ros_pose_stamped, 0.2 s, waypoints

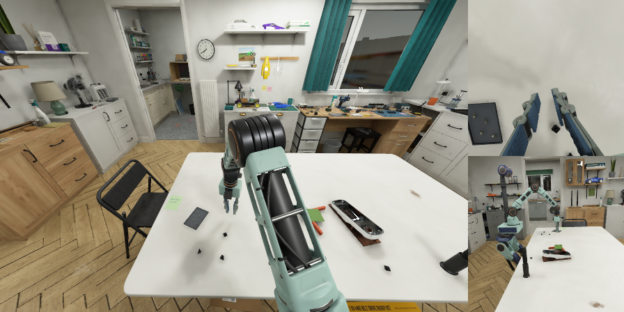R 528 159 65, 0 0 -100, -22 -98 0, 26. Base. Head 1 33. Camera 9 136 724, 84 1 -54, 1 -100 0
pose: {position: {x: 0.5281, y: 0.1586, z: 0.0648}, orientation: {x: 0.994, y: -0.112, z: -0.001, w: 0.002}}
gripper: {position: 0.0260}
base: {forward: 0.0000, left: 0.0000, turn_left: 0.000}
head: {pan: 0.015, tilt: 0.574}

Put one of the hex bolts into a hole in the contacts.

pose: {position: {x: 0.5247, y: 0.2064, z: 0.0652}, orientation: {x: 0.992, y: -0.125, z: -0.002, w: 0.000}}
base: {forward: 0.0000, left: 0.0003, turn_left: 0.000}
head: {pan: 0.015, tilt: 0.573}
